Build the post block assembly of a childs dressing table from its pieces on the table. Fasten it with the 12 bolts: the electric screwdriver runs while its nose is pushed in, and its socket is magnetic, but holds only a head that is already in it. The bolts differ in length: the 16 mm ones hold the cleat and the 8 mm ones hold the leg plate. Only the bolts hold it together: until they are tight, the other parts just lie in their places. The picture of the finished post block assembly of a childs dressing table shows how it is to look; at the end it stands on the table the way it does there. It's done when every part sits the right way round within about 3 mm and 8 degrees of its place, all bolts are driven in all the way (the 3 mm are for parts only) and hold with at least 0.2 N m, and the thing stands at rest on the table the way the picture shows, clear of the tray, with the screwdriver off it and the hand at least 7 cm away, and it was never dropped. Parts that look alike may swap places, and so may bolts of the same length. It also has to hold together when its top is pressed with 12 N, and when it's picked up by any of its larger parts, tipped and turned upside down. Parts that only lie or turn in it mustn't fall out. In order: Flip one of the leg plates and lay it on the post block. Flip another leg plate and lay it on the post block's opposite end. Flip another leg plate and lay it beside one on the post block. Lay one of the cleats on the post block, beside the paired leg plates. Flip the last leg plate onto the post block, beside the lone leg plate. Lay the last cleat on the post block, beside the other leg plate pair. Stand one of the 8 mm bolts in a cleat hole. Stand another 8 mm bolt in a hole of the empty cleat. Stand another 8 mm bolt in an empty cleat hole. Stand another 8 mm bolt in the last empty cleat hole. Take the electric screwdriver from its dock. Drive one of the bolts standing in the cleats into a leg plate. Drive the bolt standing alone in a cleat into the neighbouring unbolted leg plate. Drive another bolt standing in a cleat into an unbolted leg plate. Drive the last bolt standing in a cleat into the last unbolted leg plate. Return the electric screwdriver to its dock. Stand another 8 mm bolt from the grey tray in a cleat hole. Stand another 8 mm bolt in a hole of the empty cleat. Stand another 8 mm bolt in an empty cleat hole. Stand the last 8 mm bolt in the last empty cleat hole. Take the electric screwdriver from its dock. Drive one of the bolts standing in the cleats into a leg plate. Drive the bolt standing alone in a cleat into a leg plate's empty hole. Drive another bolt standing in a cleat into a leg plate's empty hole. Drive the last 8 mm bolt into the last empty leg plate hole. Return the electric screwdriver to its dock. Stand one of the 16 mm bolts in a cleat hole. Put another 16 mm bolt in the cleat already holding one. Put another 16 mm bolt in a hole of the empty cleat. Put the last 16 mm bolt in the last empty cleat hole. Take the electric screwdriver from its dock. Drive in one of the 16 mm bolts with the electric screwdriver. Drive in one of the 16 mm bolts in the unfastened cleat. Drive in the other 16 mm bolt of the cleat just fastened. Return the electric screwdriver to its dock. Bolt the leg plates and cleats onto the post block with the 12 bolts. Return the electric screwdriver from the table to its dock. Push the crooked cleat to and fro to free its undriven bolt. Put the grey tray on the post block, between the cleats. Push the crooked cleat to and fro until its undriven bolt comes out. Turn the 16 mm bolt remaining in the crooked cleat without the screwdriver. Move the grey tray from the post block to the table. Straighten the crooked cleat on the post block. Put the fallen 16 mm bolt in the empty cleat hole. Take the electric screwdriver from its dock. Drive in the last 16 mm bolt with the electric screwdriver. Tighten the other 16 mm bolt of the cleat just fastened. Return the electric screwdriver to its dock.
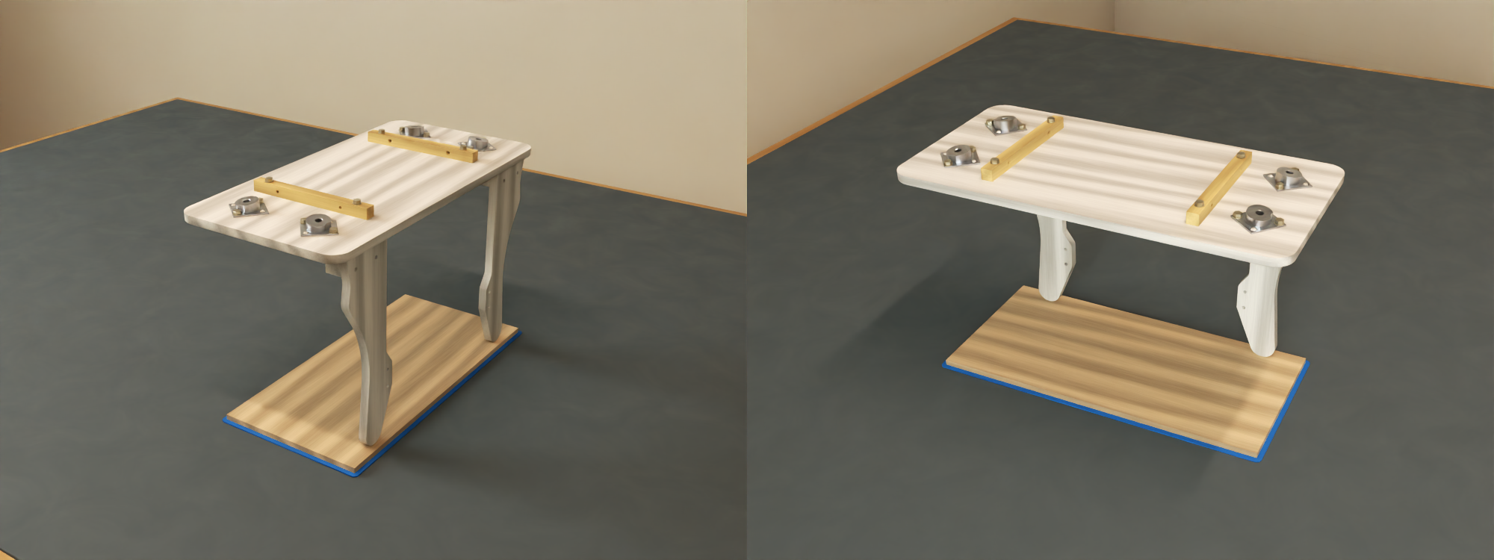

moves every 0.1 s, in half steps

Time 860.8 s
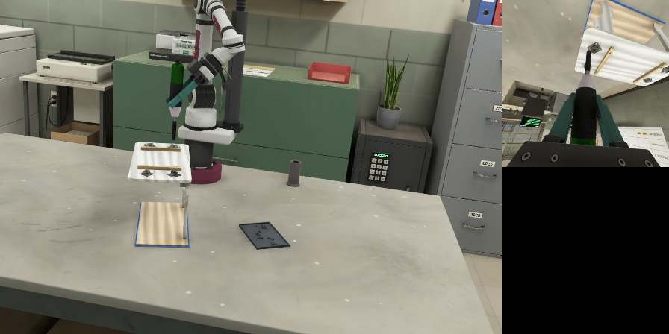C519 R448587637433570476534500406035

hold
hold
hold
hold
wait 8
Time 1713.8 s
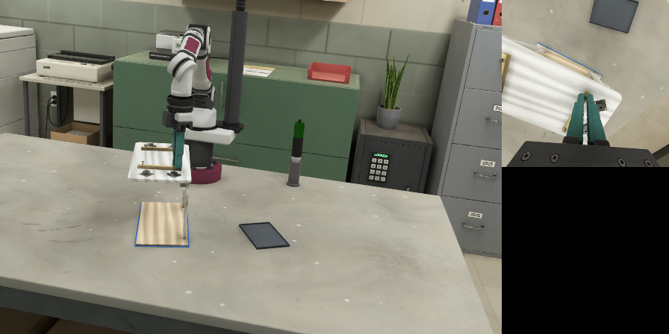C519 R462616586500600499548500412005

hold
hold
hold
hold
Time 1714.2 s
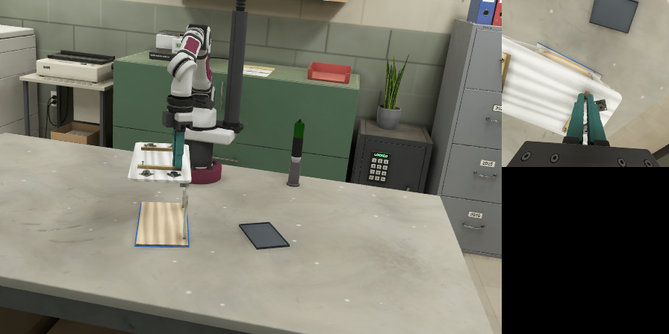C519 R462616586500600499548500412005

hold
hold
hold
hold
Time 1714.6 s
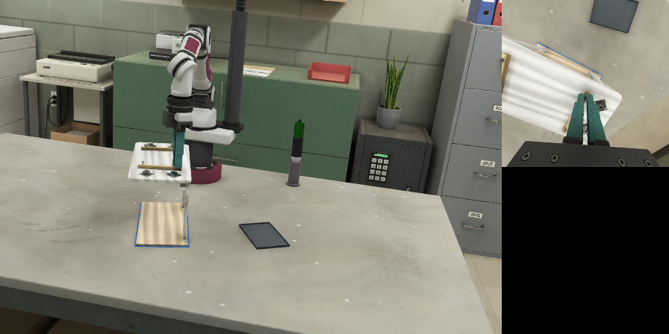C519 R462616586500600499548500412005

hold
hold
hold
hold
hold
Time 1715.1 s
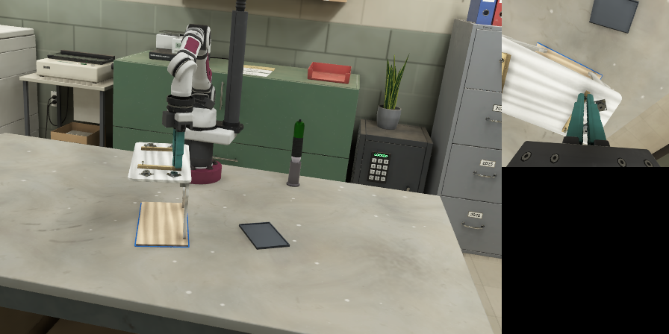C519 R462616586500600499548500412005

hold
hold
hold
hold
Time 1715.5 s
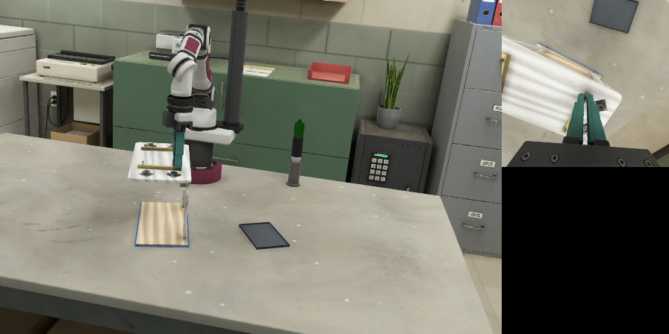C519 R462616586500600499548500412005

hold
hold
hold
hold
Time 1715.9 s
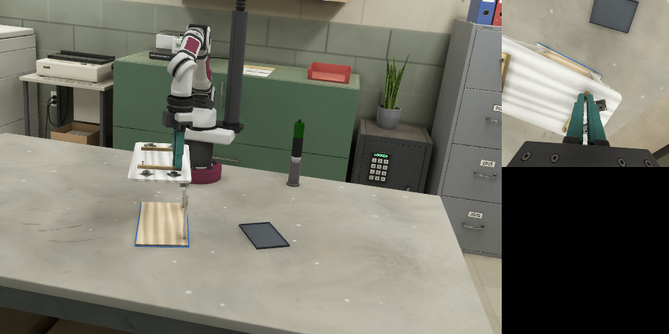C519 R462616586500600499548500412005

hold
hold
hold
hold
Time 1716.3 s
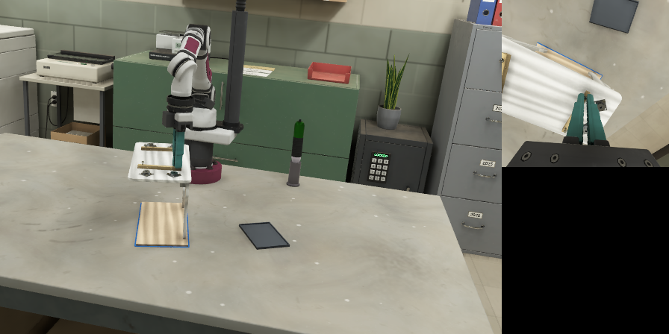C519 R462616586500600499548500412005

hold
hold
hold
hold
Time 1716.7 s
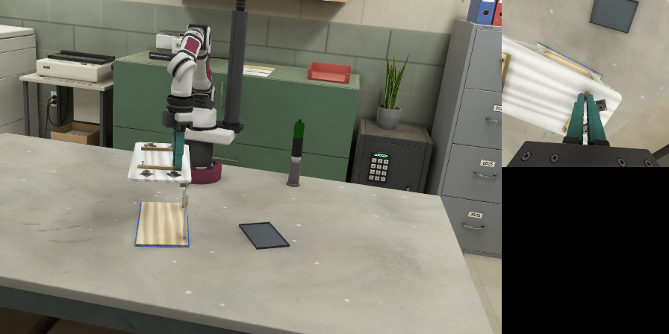C519 R462616586500600499548500412005

R500522500
R500520500
R500518500
R500514500
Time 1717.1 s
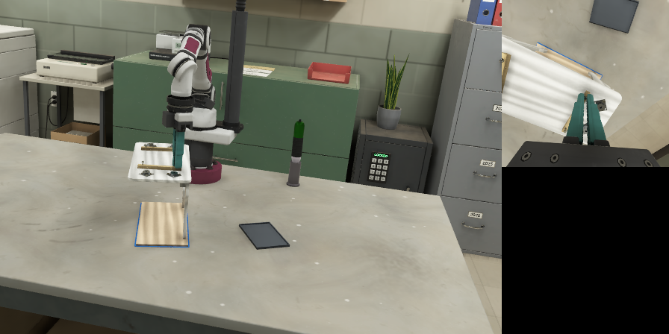C519 R462616586500600500548500412005

R500512500500500500515
R500510500500500500506
hold
hold
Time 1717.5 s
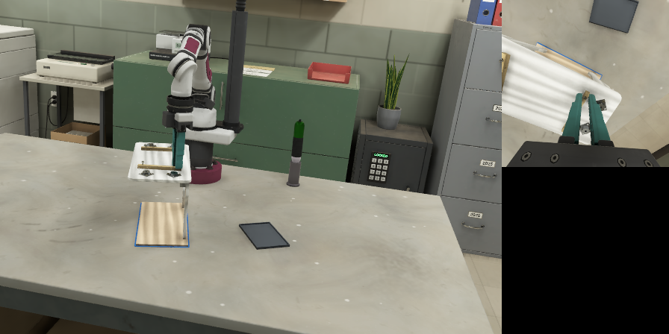C519 R462616586500600499548499412012

hold
hold
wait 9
R500510500502500499489
R500508500
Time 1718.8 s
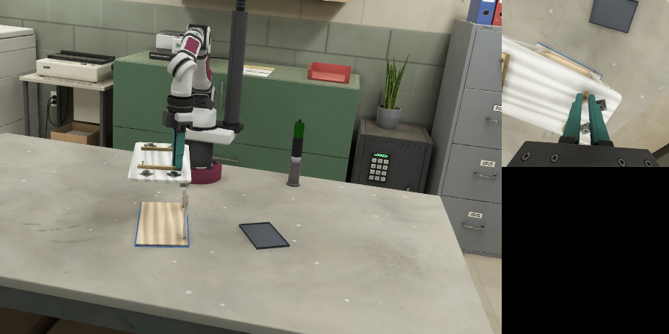C519 R462616586500600499548499412011

R501504502
hold
R501502502
hold
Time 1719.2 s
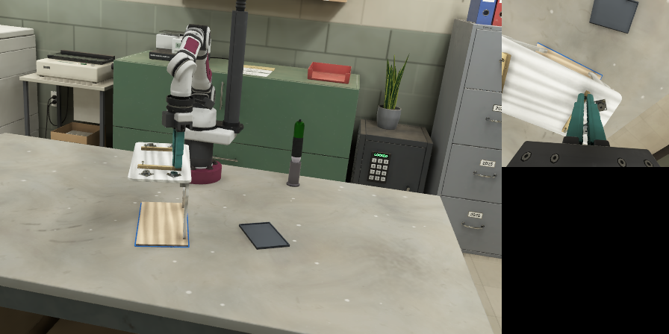C519 R462616586500600500548500412005

hold
R500500500
hold
hold
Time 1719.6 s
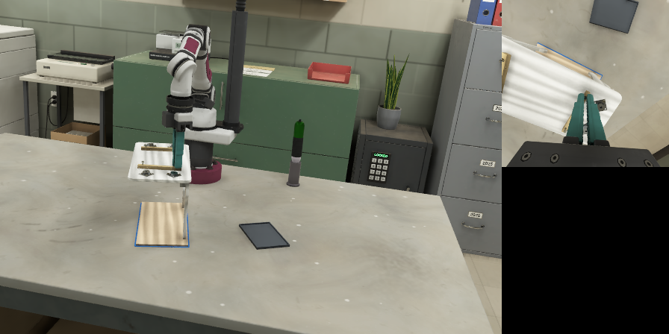C519 R462616586500600500548500412005

hold
hold
hold
hold
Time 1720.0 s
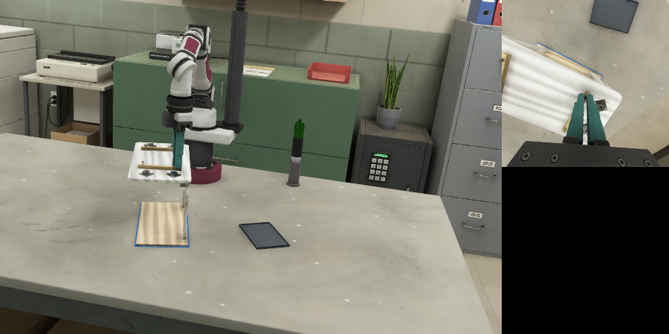C519 R462616586500600500548500412005

hold
hold
hold
hold
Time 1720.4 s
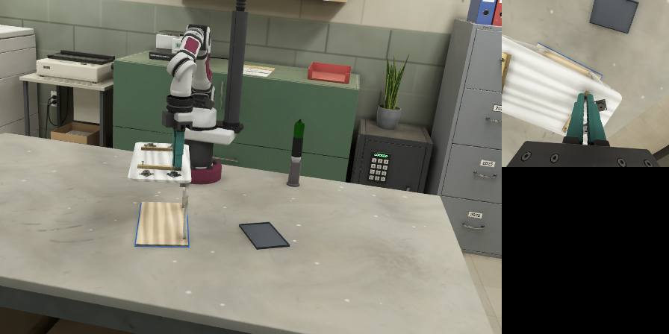C519 R462616586500600500548500412005

hold
hold
hold
hold
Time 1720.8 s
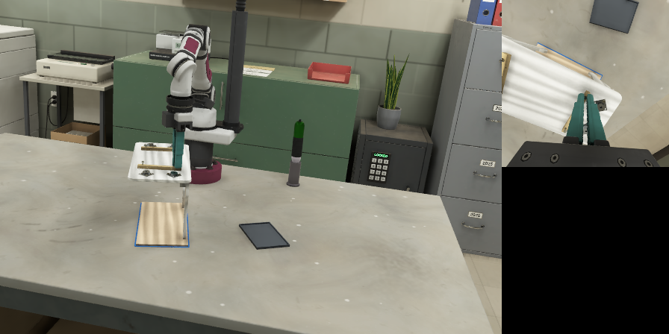C519 R462616586500600500548500412005

hold
R500500500500498500500
R500500500500488500500
R500500500500476500500
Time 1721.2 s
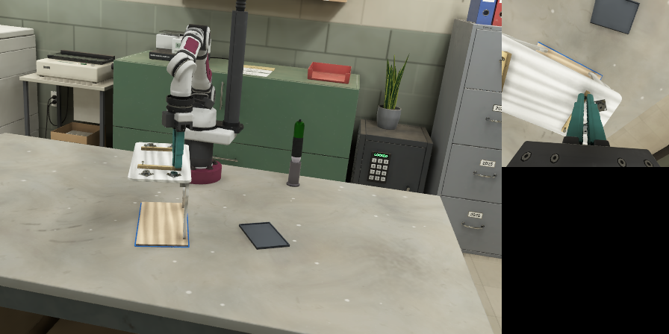C519 R462616586500600500551500414005

R500500500500470500500
R500500500500468500500
R500500500500468500500
R500500500500468500500
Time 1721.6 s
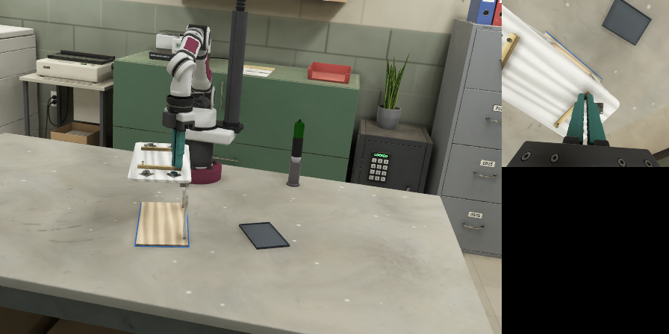C519 R462616586500600500569500428004

R500500500500468500500
R500500500500468500500
R500500500500468500500
R500500500500468500500
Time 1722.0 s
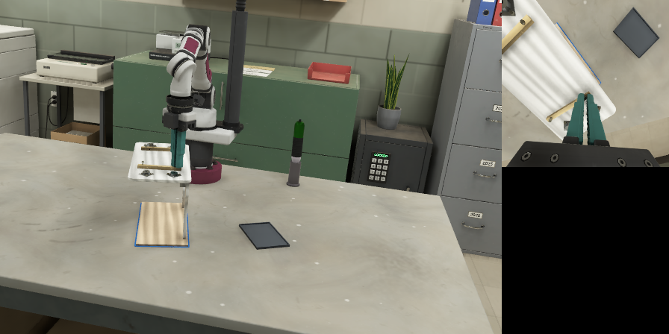C519 R462616586500600500584500445005

R500500500498468501500
R500500500498468501500
R500500500500468500500
R500500500500468500500
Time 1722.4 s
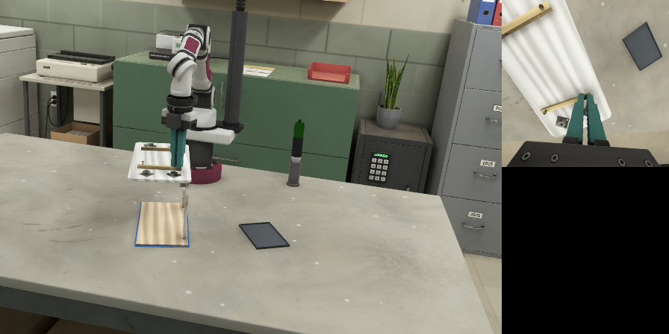C519 R462616586500600500593500464005

R500500500500504500500
hold
hold
hold
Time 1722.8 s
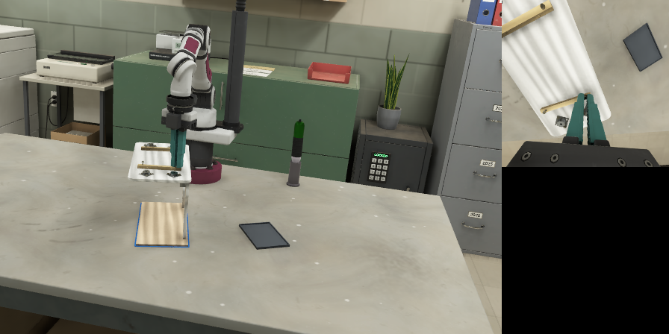C519 R461616586500600500594500465005

hold
R500500500500500500514
R500500500500500500507
hold
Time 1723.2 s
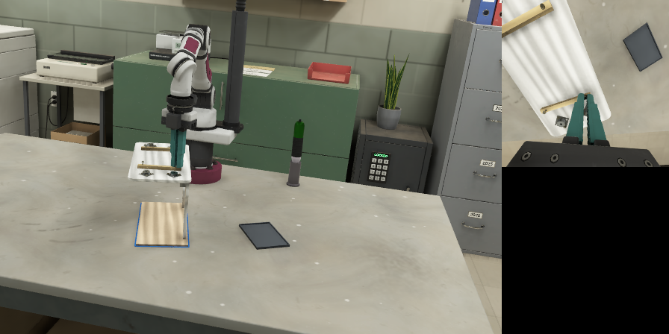C519 R461616586500600500594500465006

hold
hold
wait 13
R500500500500514500500
R500500500500532500500
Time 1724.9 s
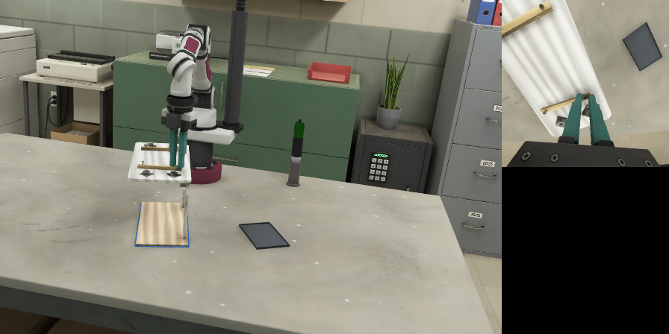C519 R461616586500600500592500461012

R500500500500544500500
R500500500500548500500
R500500500500548500500
R500500500500548500500
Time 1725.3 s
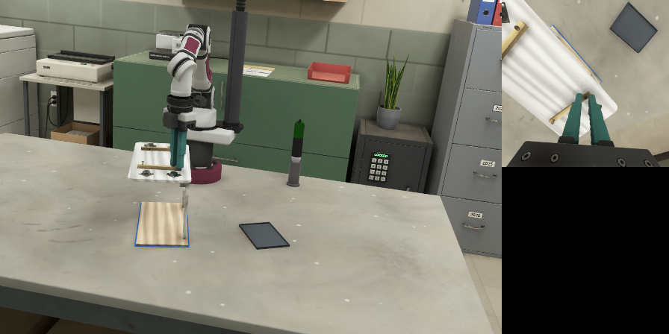C519 R462616586500600500574500433012

R500500500500534500500
hold
hold
R499500498500500500500
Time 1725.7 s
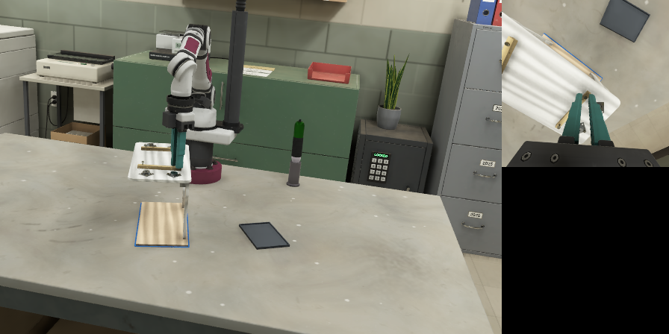C519 R462616586500600500563500423012

hold
hold
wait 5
R500500500500500500488
hold
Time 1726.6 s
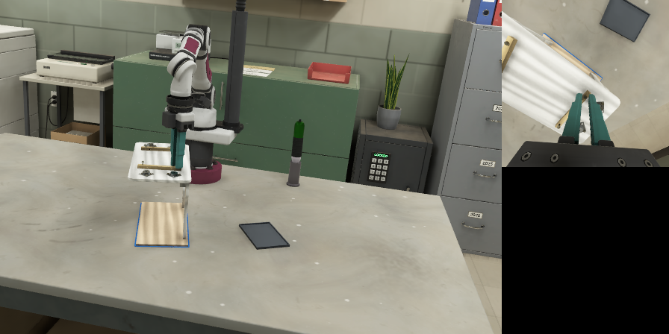C519 R461616586500600500563500423008

hold
hold
hold
hold
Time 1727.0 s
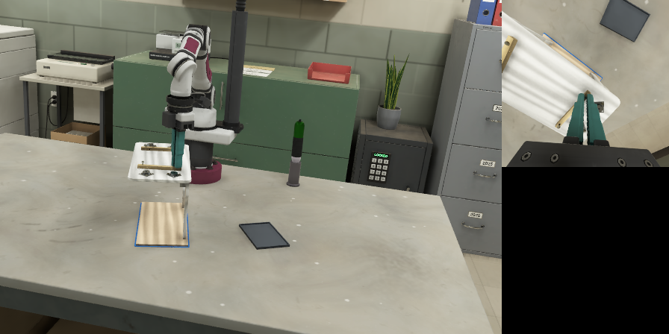C519 R461616586500600500564500423004

hold
hold
hold
hold
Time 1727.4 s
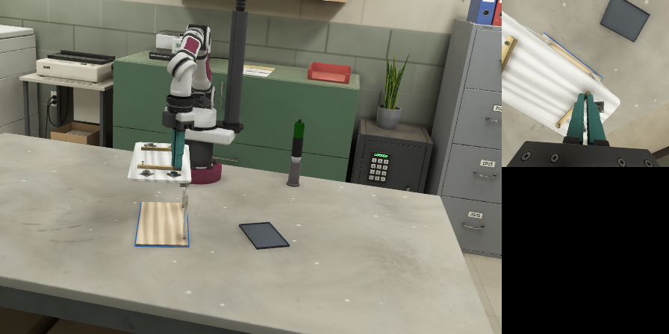C519 R461616586500600500564500423004

hold
hold
hold
hold
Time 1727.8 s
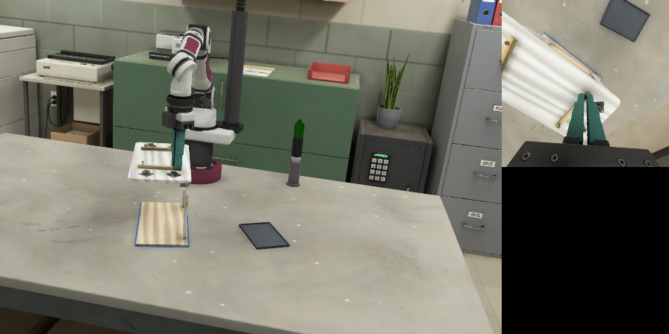C519 R461616586500600500564500423004

hold
hold
hold
hold
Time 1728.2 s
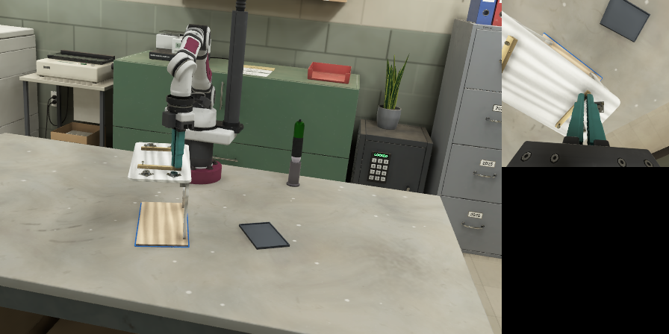C519 R461616586500600500564500423004

hold
hold
hold
hold
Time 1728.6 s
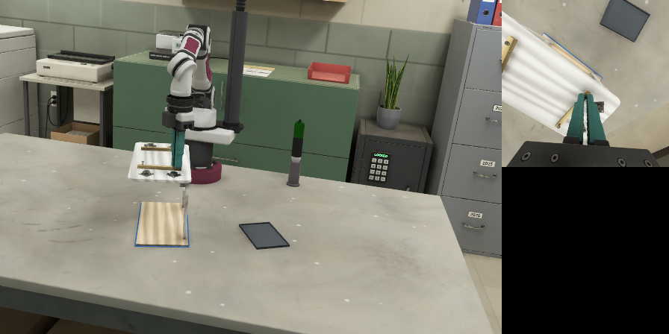C519 R461616586500600500564500423004

hold
hold
hold
hold
